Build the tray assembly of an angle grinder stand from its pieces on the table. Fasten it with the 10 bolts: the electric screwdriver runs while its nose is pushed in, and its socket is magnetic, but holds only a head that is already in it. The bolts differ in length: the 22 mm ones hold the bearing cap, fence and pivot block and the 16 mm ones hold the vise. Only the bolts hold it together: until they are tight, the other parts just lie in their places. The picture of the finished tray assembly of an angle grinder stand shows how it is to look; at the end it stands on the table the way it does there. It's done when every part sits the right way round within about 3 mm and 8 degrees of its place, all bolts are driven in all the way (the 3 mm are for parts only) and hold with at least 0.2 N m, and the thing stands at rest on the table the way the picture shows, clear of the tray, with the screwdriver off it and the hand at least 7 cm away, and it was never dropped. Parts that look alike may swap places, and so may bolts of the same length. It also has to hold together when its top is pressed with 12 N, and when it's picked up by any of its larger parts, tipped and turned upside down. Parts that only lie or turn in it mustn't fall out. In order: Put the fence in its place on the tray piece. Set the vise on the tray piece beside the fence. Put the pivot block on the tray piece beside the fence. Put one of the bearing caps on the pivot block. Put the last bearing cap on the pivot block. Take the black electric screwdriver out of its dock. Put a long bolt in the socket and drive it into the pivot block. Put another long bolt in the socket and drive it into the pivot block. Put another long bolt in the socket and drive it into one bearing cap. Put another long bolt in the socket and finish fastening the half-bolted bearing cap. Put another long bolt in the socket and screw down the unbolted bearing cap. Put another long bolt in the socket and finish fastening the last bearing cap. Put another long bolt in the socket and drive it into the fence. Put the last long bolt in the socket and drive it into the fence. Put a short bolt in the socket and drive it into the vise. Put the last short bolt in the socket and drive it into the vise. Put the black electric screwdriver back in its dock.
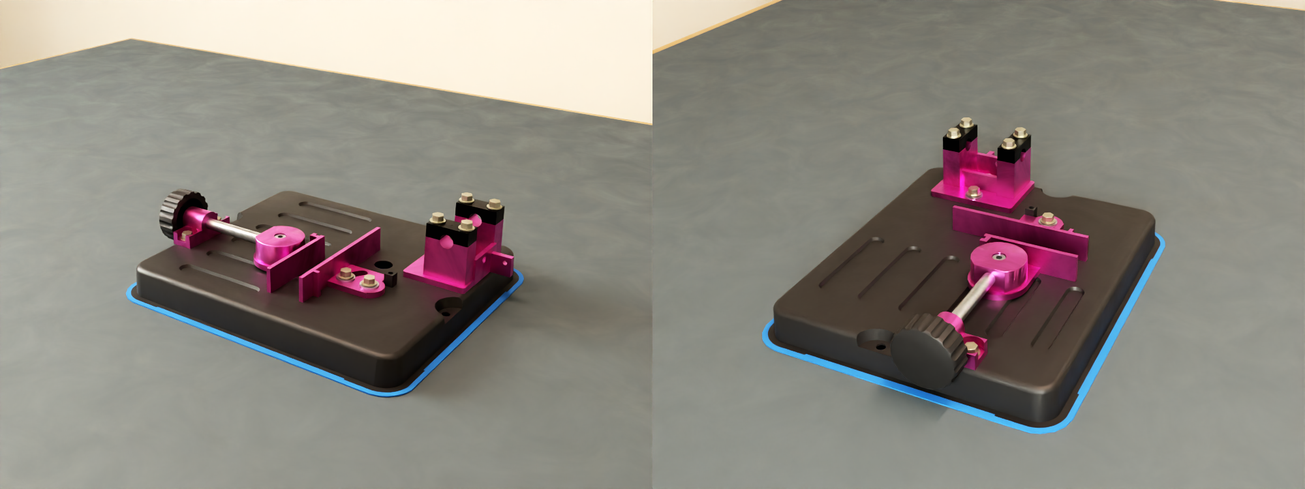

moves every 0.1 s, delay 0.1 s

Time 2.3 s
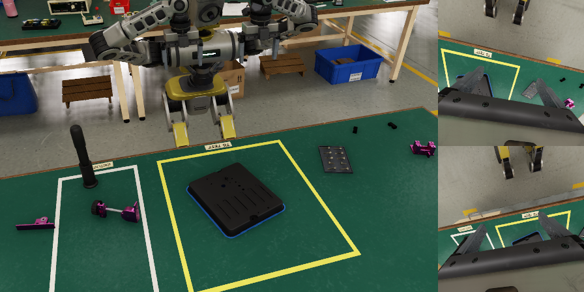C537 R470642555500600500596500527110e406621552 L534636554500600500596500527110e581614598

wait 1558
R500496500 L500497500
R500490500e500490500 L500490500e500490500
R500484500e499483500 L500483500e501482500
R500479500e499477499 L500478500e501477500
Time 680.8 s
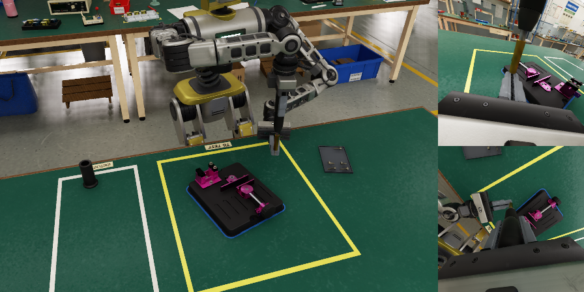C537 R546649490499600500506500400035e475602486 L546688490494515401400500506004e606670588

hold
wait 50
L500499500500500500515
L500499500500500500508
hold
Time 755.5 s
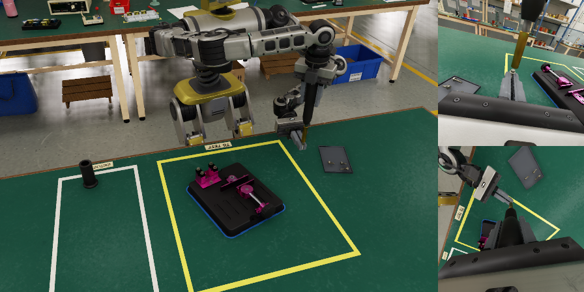C537 R569647497500600500588500452035e498603498 L570688497520515403402501480004e614661593

R501503501
R501502501
R500502500
R500502500500509500500
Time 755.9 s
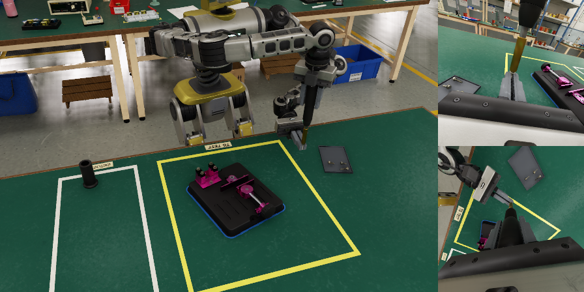C537 R570649498500600500588500452035e498604498 L570688497520515403402501480004e614661593

R500502500500524500500
R500502500500536500500
R500502501500539500500
R500501500500540500500
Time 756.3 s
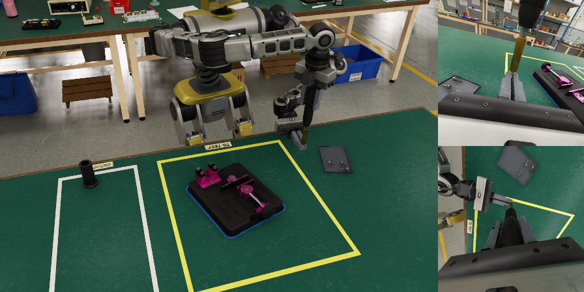C537 R570649498500600500557500418035e498603498 L570689497520516403402501480004e614661593

R500501500500540500500
R500502500500540500500
R500501501500539500500
R500501501500525499500
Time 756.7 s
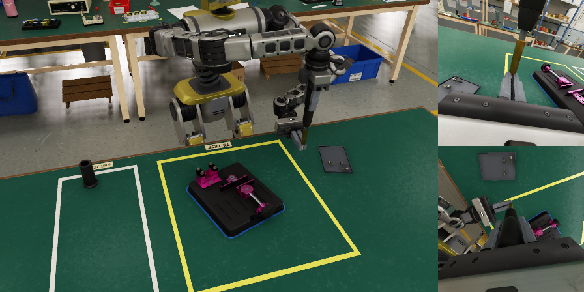C537 R570649498499600500501500400035e498603498 L570688497520515403402501480004e614661593

R500501501500500499500
R500501500500488500500
R500501500500491500500
hold
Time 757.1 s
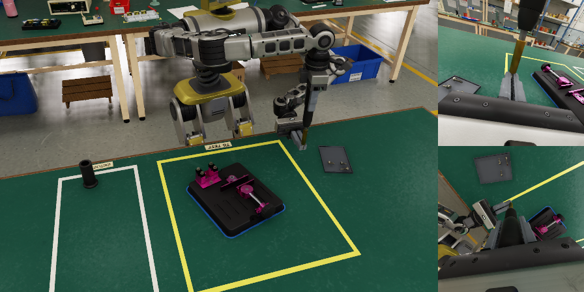C537 R570649498500600500506500400035e498603498 L570688497520515403402501480004e614661593

hold
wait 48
L500499500500500500515
L500499500500500500508
hold
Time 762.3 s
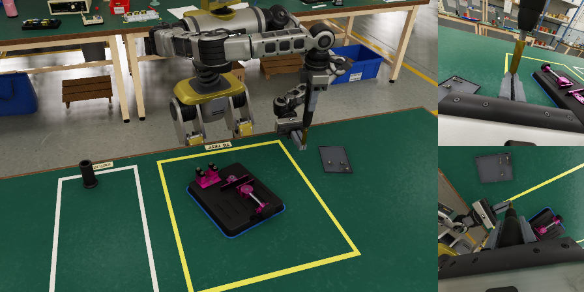C537 R570650498500600500506500400035e498603498 L570688497520515403402501480019e614661593

L500502501500500500500
L500502502
R500494500 L499501505
R499491499 L500500509501500501500
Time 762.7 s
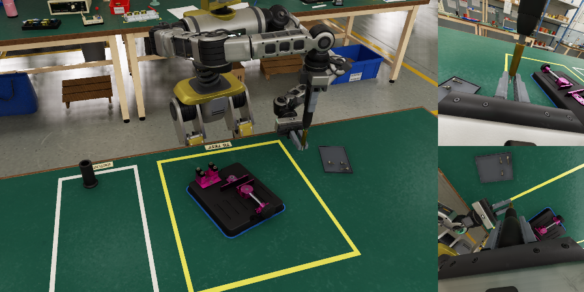C537 R570650498500600501506501400035e498603498 L570688497520515403402500480013e614661593

R494489498 L502500511504499505500
R487491496 L505501510507497510500
R476494493 L511503505510496515500
R466499489e467496481 L515505500513495519500
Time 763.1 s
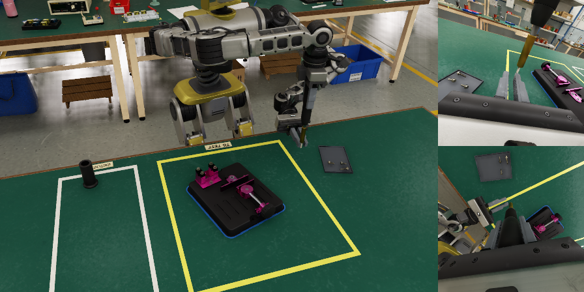C537 R566646496500600500506500400035e492601494 L571688501520524405403492477012e617658597

R458504485 L518506497515493522500
R452507483 L520507496517490523500
R450507482 L520507495518489523500
R449507482 L520507495518488522500
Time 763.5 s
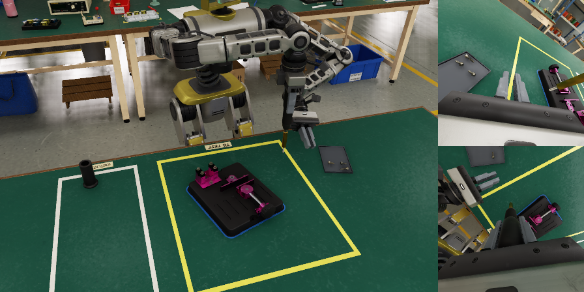C537 R547649490500600500506500400035e472602486 L580691500519552416413469461012e621651595

R450509482 L521507495518486521500
R451510481 L521507496519484520500
R453510483 L520507497519483519500
R456510486 L519507497519482518500
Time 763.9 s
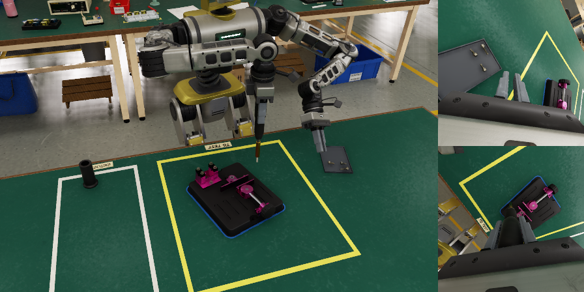C537 R525653482500600500506500400035e451606483 L589694497515577438436459434012e622646590

R465510489 L519506497519481516500e498491478
R475510491 L520505498520481514500
R486509495 L520506498520480513500
R494508498 L518505497520479511500
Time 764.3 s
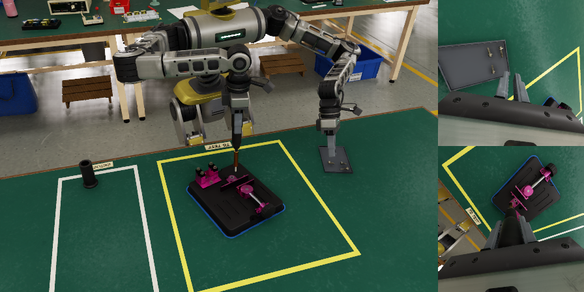C537 R512658478500600500506500400035e440609484 L597696496509594467467471410012e620643580

L517503497519480509500
L516502498517482507500
R500499500 L513501498513486504500
L509500498509490502500
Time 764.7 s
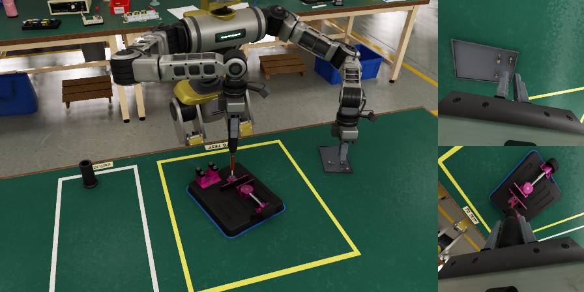C537 R511659478500600500506500400035e439610484 L605698495502600495497495400012e615642568

L504501499505495501500
hold
hold
hold
